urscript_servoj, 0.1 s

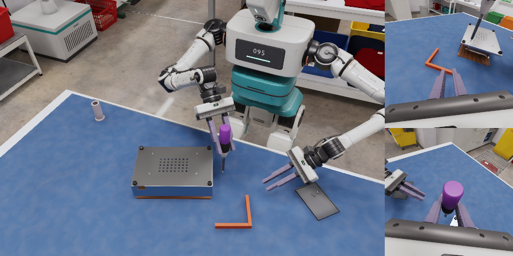R joints 70 15 -50 96 56 -81 15, 573 57 270, 47 53 -71, 76 -65 1, 36. L joints 49 72 -68 109 -79 25 -14, 522 206 99, 53 -64 -56, -61 -74 27, 20. Torso joints 316. Base. Camera 1268 360 1111, -61 -38 -70, -49 87 -5
servoj([1.2238, 0.2568, -0.8739, 1.6702, 0.9858, -1.4210, 0.2664]) # right
rq_move(184) # right
servoj([0.8608, 1.2615, -1.1882, 1.9102, -1.3844, 0.4342, -0.2457]) # left
rq_move(215) # left
set_torso([0.316])
set_base([0.000, 0.000, 0.0000])

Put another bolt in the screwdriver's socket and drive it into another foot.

servoj([1.2181, 0.3179, -0.8363, 1.6353, 1.0327, -1.4048, 0.1817]) # right
rq_move(254) # right
servoj([0.9617, 1.2652, -1.2445, 1.9541, -1.7034, 0.5575, 0.2896]) # left
rq_move(235) # left
set_base([0.000, 0.000, -0.0001])
